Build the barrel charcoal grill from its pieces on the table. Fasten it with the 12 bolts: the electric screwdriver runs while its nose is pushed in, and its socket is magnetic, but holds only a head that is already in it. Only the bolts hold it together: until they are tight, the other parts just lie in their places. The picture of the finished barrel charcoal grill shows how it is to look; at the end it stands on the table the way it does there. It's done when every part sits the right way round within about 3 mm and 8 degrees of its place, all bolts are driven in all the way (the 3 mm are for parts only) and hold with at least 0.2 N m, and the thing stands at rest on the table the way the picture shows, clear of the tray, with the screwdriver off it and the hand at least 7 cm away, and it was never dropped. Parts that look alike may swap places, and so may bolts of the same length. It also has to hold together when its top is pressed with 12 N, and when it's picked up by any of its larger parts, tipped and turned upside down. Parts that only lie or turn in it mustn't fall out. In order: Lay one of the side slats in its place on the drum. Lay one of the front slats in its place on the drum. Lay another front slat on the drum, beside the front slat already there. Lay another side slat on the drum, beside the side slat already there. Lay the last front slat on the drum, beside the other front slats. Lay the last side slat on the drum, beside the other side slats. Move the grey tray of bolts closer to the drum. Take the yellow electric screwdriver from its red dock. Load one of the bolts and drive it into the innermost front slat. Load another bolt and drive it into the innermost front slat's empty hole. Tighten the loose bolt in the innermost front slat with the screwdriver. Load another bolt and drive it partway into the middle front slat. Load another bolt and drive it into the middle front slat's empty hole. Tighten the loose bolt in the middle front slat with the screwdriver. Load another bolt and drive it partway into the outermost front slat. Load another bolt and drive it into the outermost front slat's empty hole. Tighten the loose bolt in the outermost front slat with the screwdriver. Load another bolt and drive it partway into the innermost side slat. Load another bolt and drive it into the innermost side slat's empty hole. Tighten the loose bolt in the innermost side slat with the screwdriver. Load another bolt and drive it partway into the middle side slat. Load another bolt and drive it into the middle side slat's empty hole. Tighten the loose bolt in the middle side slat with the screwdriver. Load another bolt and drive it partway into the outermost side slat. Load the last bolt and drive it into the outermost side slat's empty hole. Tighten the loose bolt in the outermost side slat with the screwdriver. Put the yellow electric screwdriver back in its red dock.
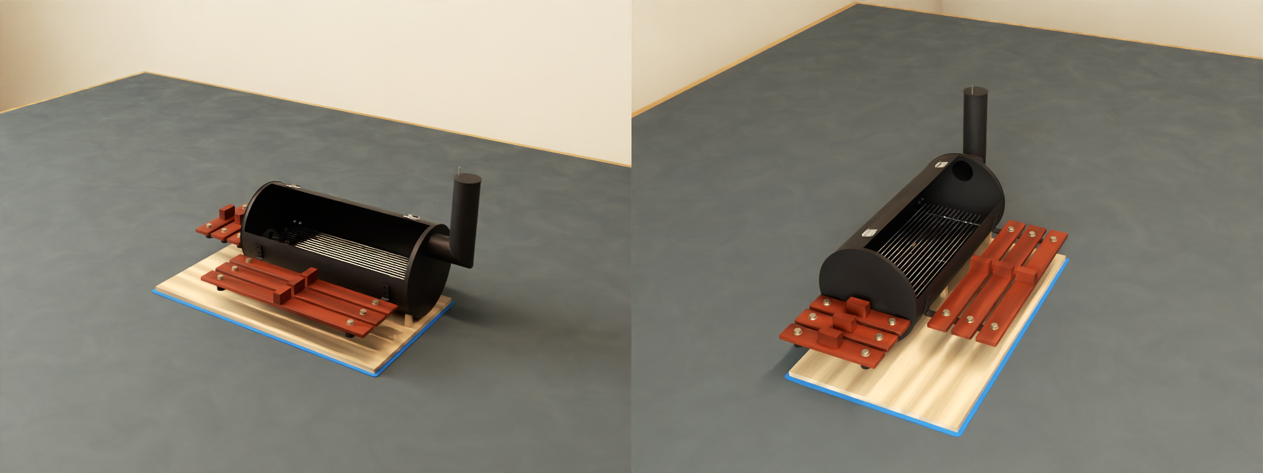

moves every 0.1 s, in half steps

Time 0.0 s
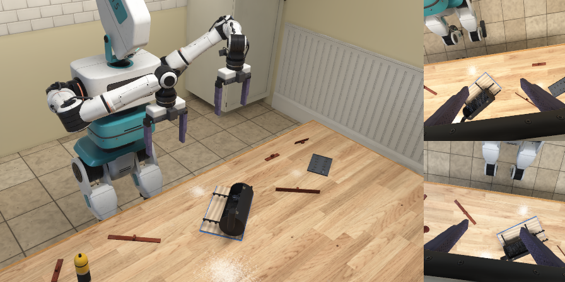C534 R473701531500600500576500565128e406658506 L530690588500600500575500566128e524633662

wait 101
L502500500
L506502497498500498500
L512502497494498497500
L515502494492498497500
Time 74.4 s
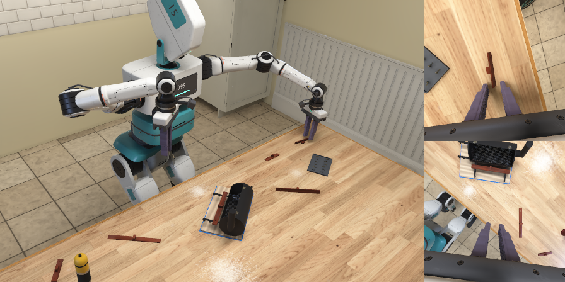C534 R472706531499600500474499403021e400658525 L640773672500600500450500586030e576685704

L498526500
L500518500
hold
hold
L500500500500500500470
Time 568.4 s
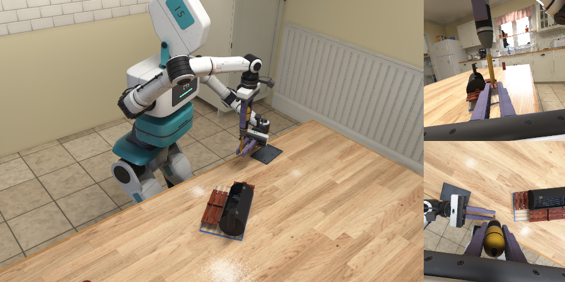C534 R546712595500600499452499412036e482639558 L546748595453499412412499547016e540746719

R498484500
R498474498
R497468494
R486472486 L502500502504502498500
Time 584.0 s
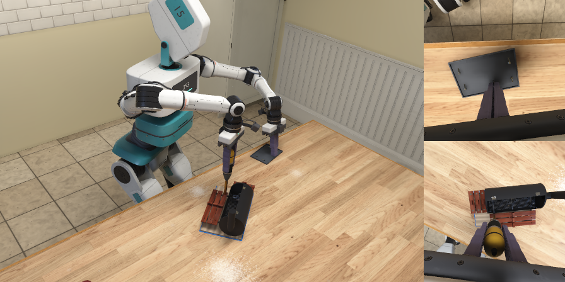C534 R529733548500600498452499412036e460651527 L592775634513599488568500574002e564710714

R500506500
R500502500
R502498500
R502498500
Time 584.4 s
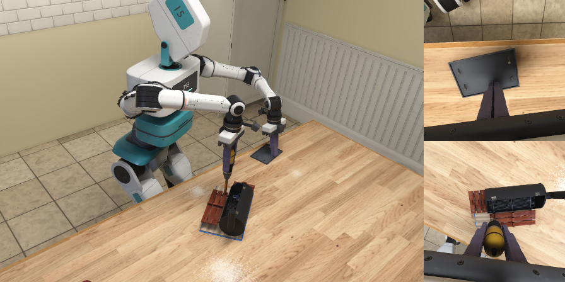C534 R530732548500600499452499412036e460651527 L592775634513599488568500574002e564710714

hold
hold
hold
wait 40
L498500498
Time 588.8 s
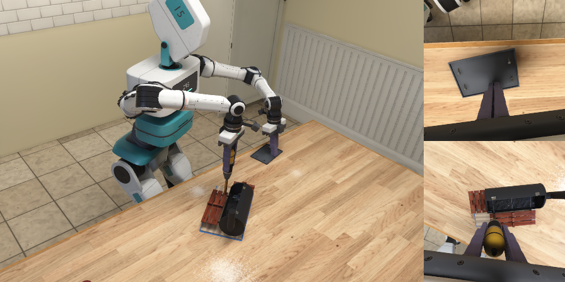C534 R530732548500600499452499412036e460651527 L592775634513599488568500574002e564710714

L498484496500498502500
L495468493500492502500
L485466490502482504500
L476472487507472507500
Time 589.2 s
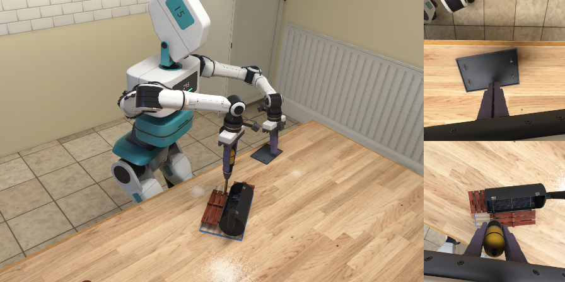C534 R530732548500600499452499412036e460651527 L590770633512599490562501578002e565708712

L474478485507468511500
L474482483508466513500
L474486483508466513500
L476488485506468513500
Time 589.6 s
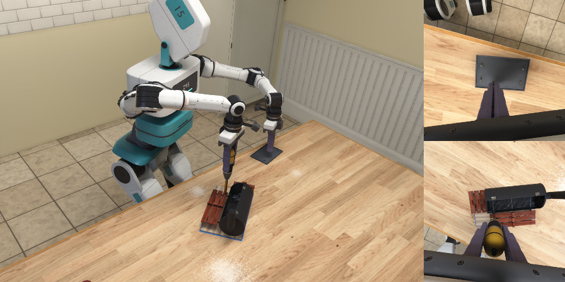C534 R530732548500600499452499412036e460651527 L584766629504600498540500592002e567707703

L476490485504468514500
L474490483504468516500
L474490481504468516500
R500496500 L474488483504468516500
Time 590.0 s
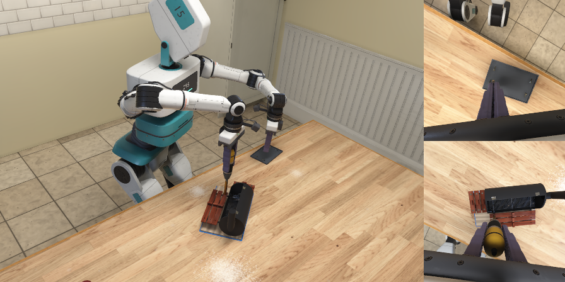C534 R530732548500600499452499412036e460651527 L579764626494600501520501598002e567707697

R500480502 L474486483502468518500
R502456504 L472486483500468518500
R502424502 L472486481498468518500
R502406504 L474486481498470518500
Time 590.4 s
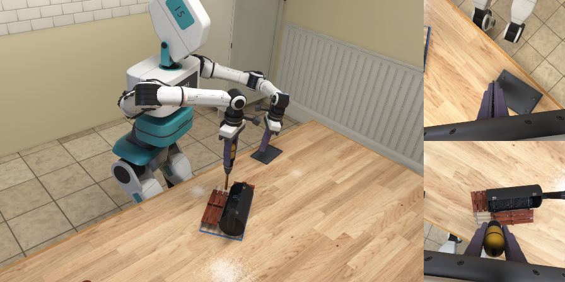C534 R530723548500600500452500412036e458649528 L573760621479598498491500600002e567708694

R506404519 L474486481496470519500
R509416541 L474486481496468519500
R516440567 L473488479494470519500
R522464586e536470548 L473488477492470519500
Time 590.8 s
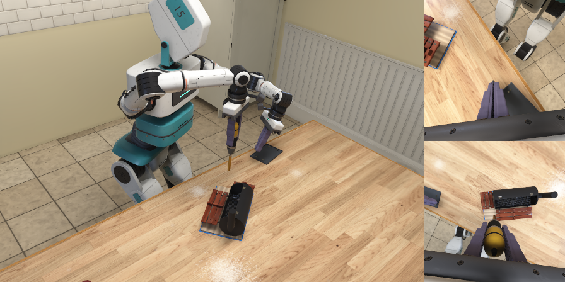C534 R532706557500600499452499412036e461642535 L567757617467594489468500595002e567710694

R526482598 L473486479492470519500
R527488604 L475484479492470517500
R527490604 L477484477490470517500
R526492600e543484559 L475484477488472518500
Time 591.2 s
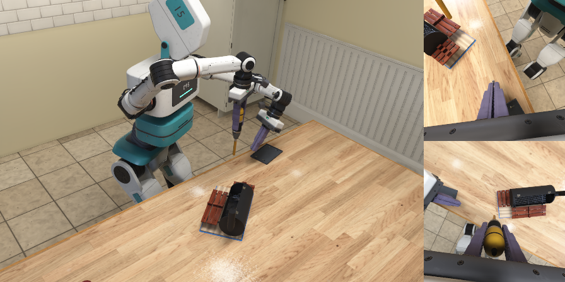C534 R538703579500600499452499412036e471637547 L561754612459588475447500585002e566713698

R524498582 L477484477486472518500
R519504560 L475484477486470518500
R510516533 L475486475484470518500
R504522514 L475488473484472516500
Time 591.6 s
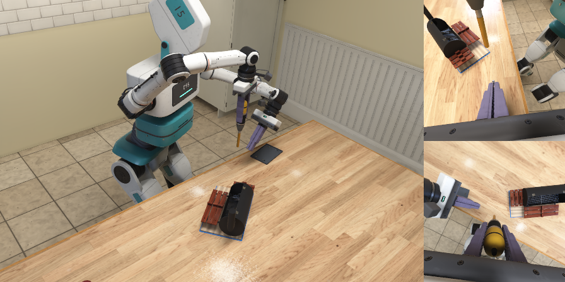C534 R542704593500600499452499412036e478636555 L556750606456578456429500571002e563717705

R500514502 L472490471482474516500
L472490471480474517500
L472492471480474515500
L475494473479476513500
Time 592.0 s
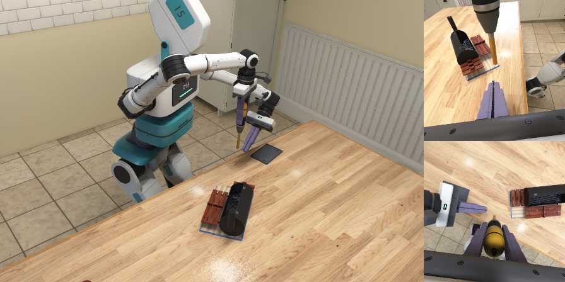C534 R542707593500600499452499412036e478637555 L551749601458567439418500557002e559723713

L479494476481484512500
L486494484487490508500
L493496491492494503500
hold
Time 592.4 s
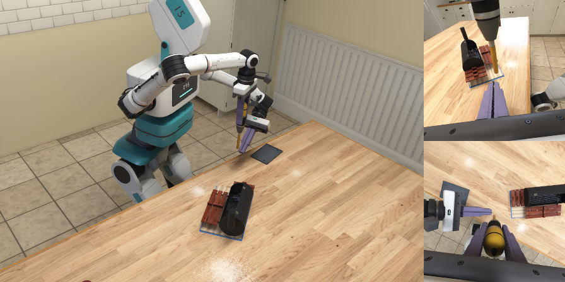C534 R542707593500600499452499412036e478637555 L547747596461556427412500547002e556727717

hold
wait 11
R502498502
R511502509
R520504512
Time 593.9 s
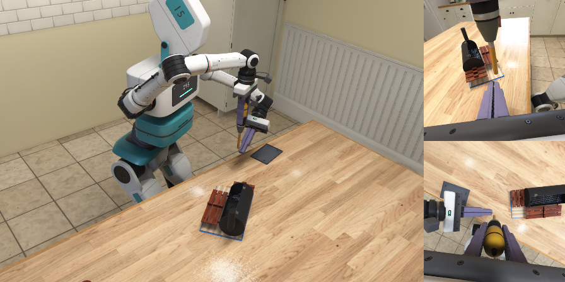C534 R543707594500600499452499412036e479637556 L547747596461556427412500547002e556727717

R521508510
R515510506
R508508503
R502506500
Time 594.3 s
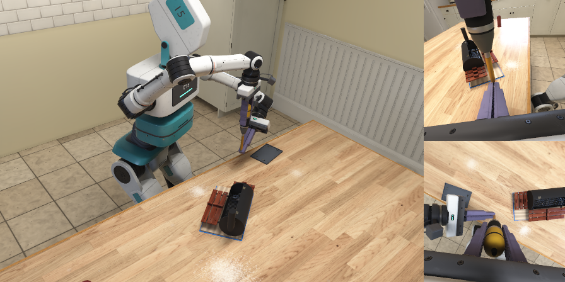C534 R547709595500600499452499412036e482639558 L547747596461556427412500547002e556727717

R500504500
R498504500
hold
hold
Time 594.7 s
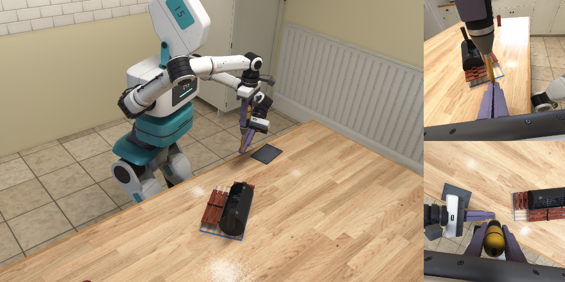C534 R547710595500600499452499412036e482639558 L547748596461556427412500547002e556727717

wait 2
R500500500
R500500498
R497502494
R497502492
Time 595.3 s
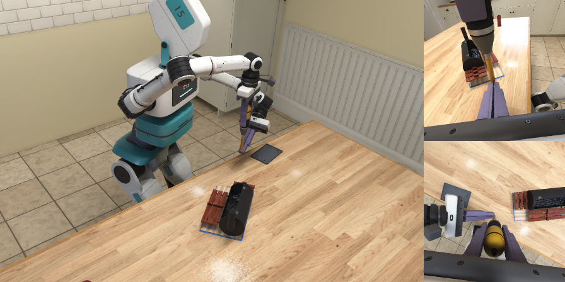C534 R546710595500600499452499412036e482639557 L547748596461556427412500547002e556727717

R497500494
L498498500491502505500
L498498498479502513500
L498498498472500515500
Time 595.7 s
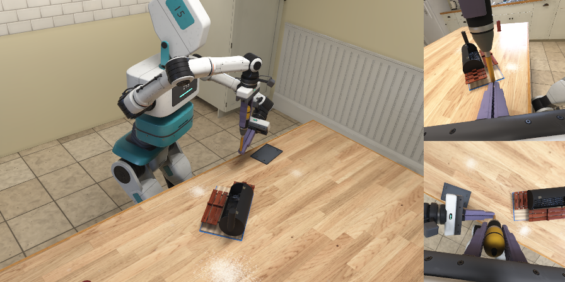C534 R546710594500600500452500412036e482639556 L547748596458549423412500548002e554730718

R502500502 L498498498472498515500
L498496498481500510500
L498498500493500505500
hold
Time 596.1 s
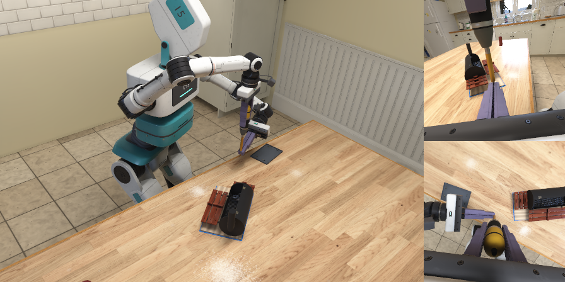C534 R546710595500600500452500412036e482639557 L546748596456534417412499547002e549736721

hold
hold
L500496500498500500509
hold
hold
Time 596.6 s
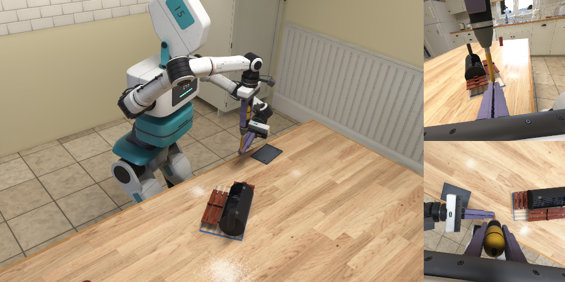C534 R546710594500600500452500412036e482639557 L546748596456534417412499547003e549736721

hold
L500498502500502500509
hold
R500500500
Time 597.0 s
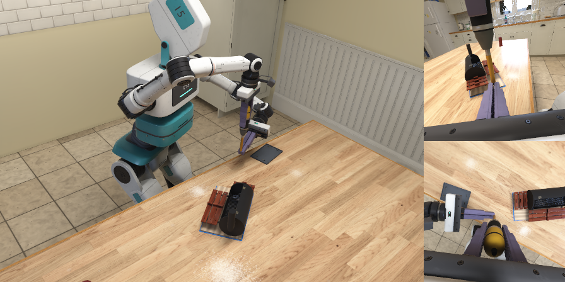C534 R546710594500600500452499412036e482639557 L547747596455534417412499547002e549735720

L498502500
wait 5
R502498500
R502502500
hold
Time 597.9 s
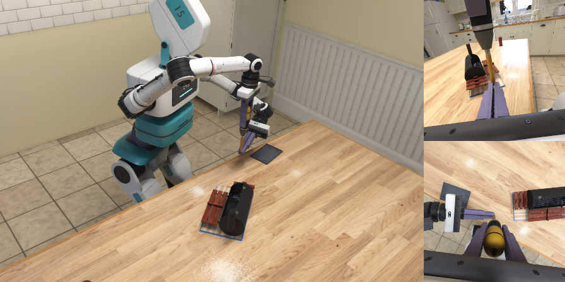C534 R546711594499600500452499412036e482640557 L547748596455534417412499547002e549736720

hold
hold
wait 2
L500498500496500500500
R500500502 L498498498487500508500
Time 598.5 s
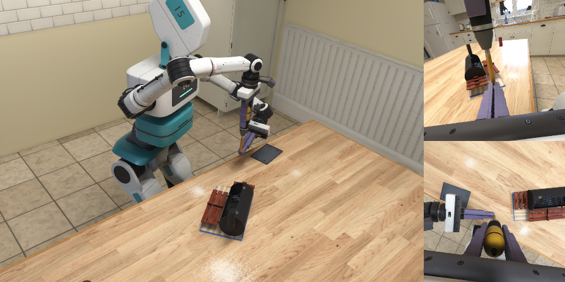C534 R546711594499600500452499412036e482640557 L547748596455532417412500547003e549736721

R500502502 L496498498477500513500
L498498496474500515500
L498496496474500515500
L498496496473500513500
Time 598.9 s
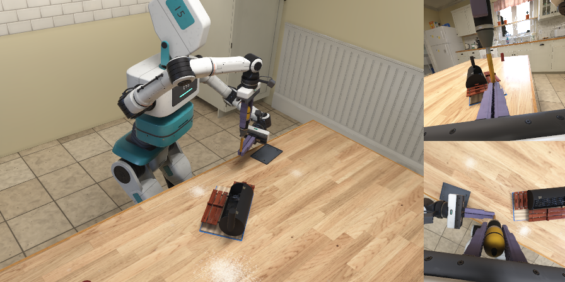C534 R546711595499600499452499412036e483640557 L546748595453510412412499547003e542744720

R502500500 L498496496473500513500
L500496498483500508500
hold
hold
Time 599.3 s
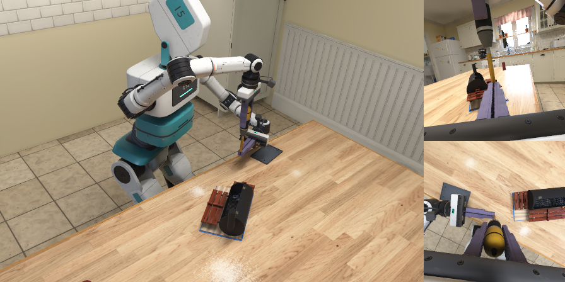C534 R546711595499600499452499412036e483640557 L546748595453499412412499547003e537749717

L498498500
R500500500
L498498500500500500514
hold
hold
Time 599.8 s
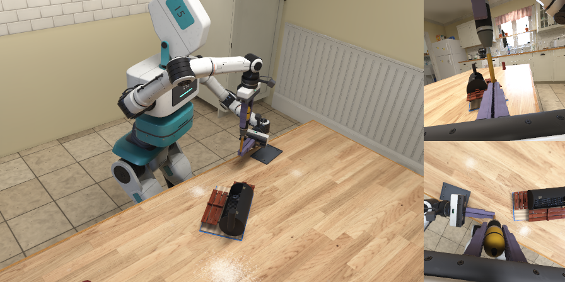C534 R546711595499600499452499412036e483640557 L546748595453500412412499547003e537749717

hold
hold
hold
hold
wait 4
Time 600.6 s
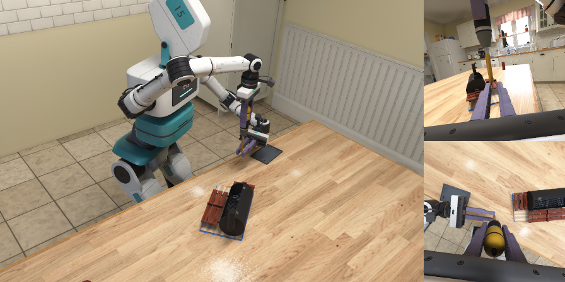C534 R547711594501600499452499412036e482639557 L546748595453500412412499547016e537749717

hold
hold
L500500500
hold
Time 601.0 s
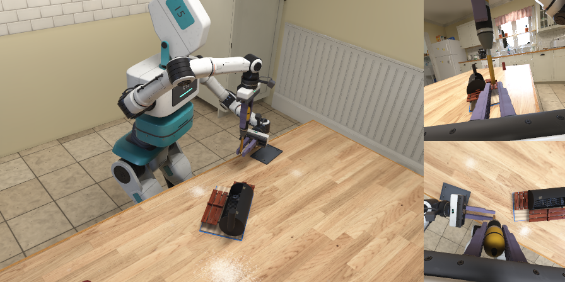C534 R546712595500600499452499412036e482640557 L546747595453500412412500547017e537749717

hold
hold
hold
hold
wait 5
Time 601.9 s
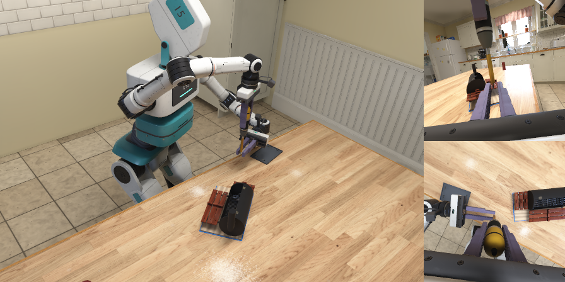C534 R546711595500600499452499412036e482640557 L546748595453500412412499547017e537749717

hold
hold
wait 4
R500494500
R500484500
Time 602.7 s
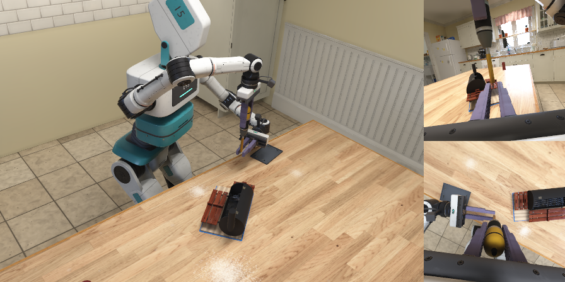C534 R546711594500600499452499412036e482640557 L546748595453500412412499547017e537749717

R498478498
R495476495
R488480481 L500500500504500498500
R474488465 L500504504511500495500e518480514
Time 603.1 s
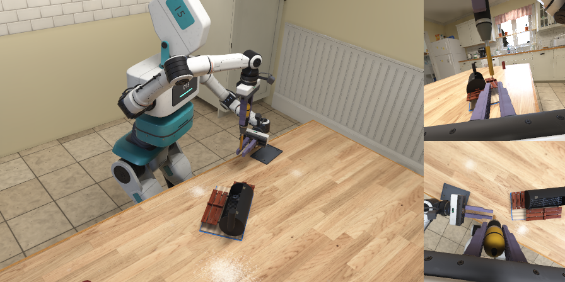C534 R545707593500600499452499412036e480638556 L546748595453501412412500547017e538749718

R459498446e455492459 L503506508519500490500
R450508434 L507508511526500485500
R441514429 L510510513532500484500
R435514427 L510510513532498484500
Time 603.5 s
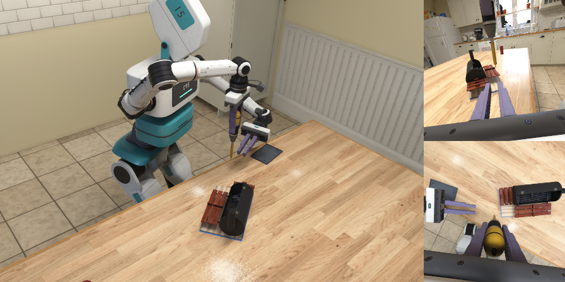C534 R535709579501600499452500412036e468638544 L547749597454522414412499547017e545740722

R434512423e429508442 L510510513532498482500
R440512419 L510512515532498482500
R449516411 L510512517532498482500
R463520406 L510512517534498484500
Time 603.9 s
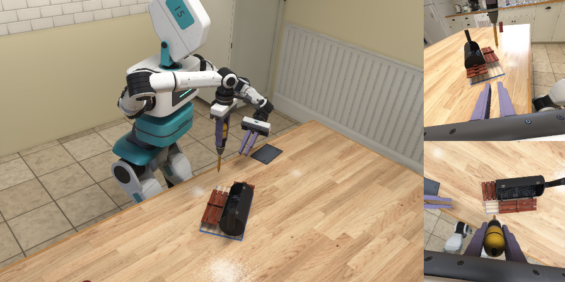C534 R520713558500600500452500412036e453642531 L550752601461551423411500545017e552730723

R474520404e455530463 L512510517534496484500
R485520405 L512512519532494484500
R493516406 L513512521532494484494
R499516403e486544469 L513512521534494484500
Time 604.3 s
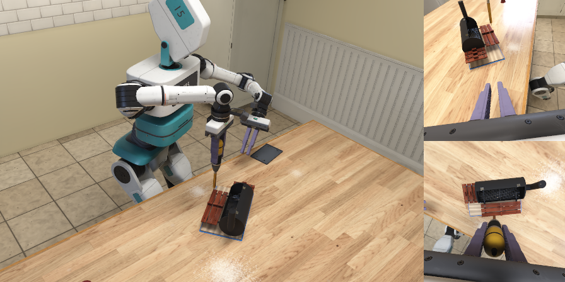C534 R517717537500600500452500412036e445649524 L553755605472573438409500541017e558722720

R504518401 L513512521535492486500
R504518401 L515512520533492486504
R503516411 L515512522533490486500
R503518427 L513512523533488488500
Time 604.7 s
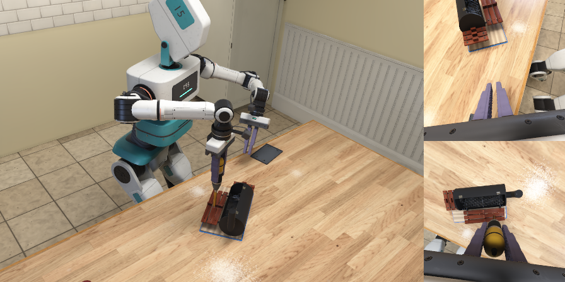C534 R518722516500600500452500412036e444657519 L556757609485589457406500534011e562716713

R502522449 L515512522533486490500
R501526478 L515512522531484490500
R500522496e499522492 L513512525531482490500
L513510525529480492500
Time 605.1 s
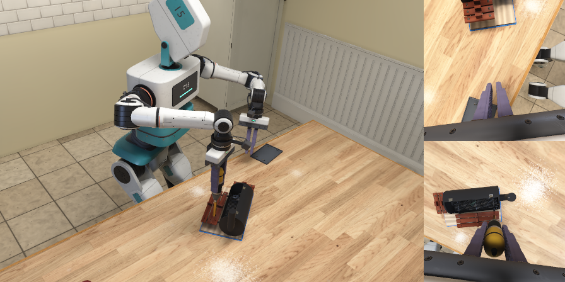C534 R518728512500600499452499412036e444662517 L559760614495597478402500521011e565712704

L515508524530478494500
L515508524528476497500
L515510524524474497500
L513510525522470499500
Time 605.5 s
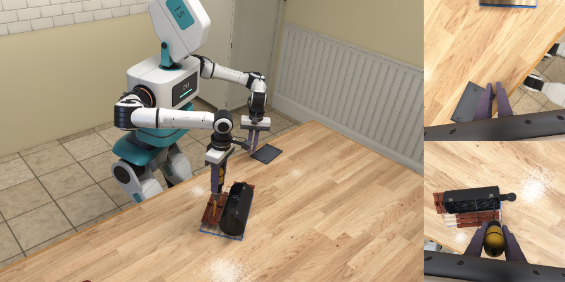C534 R518727512500600499452499412036e444662517 L562762619500600497400500502011e567709696

L511510523520468500497e504482481
R500498500 L511508523516468500505e507470489
L511508523514468502500e505472495
L511510523512466503500
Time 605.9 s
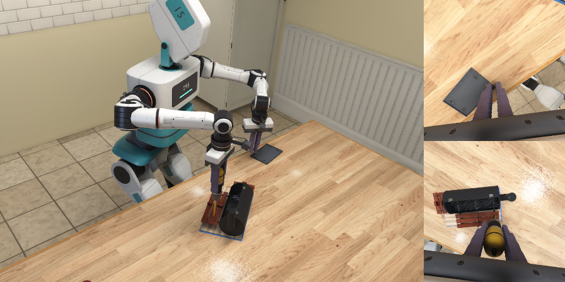C534 R518727512500600499452499412036e444662517 L565764624498599510403500477006e568705693

L511508521508464503500
L508508519506464503500
L508506517506464501500
L508506515504464502500
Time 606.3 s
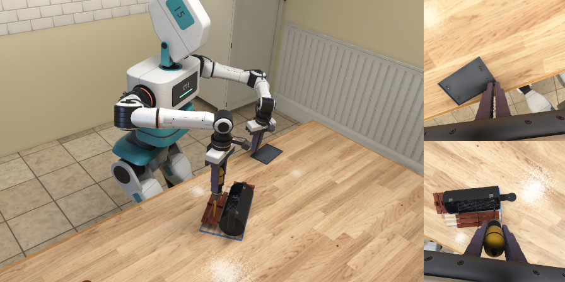C534 R518728512500600499452499412036e444662517 L567766628493599514413500451006e568705694

L506508515502464502500
L506512515502464502500
L505514511502470500500
L505518507500482500500
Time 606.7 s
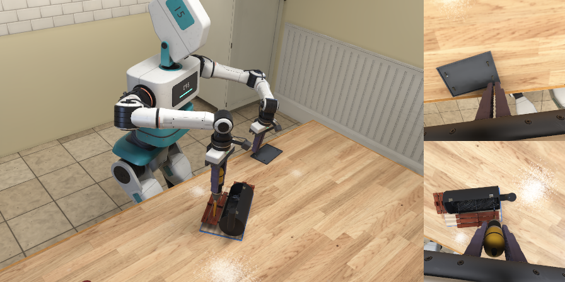C534 R518727512500600500452499412036e444662517 L568768631489599513426501432006e567707697

L502518504500490500500
hold
hold
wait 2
L500500500
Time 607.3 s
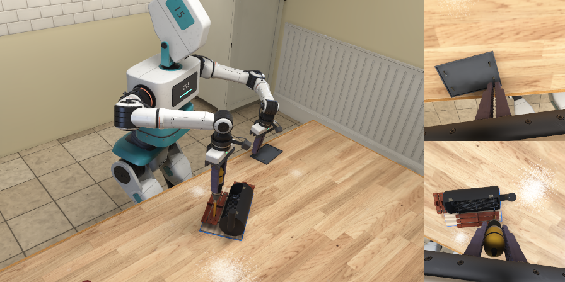C534 R518727512500600499452499412036e444662517 L569771632488599513430501429006e567708698

hold
hold
hold
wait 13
R502498500 L500502500
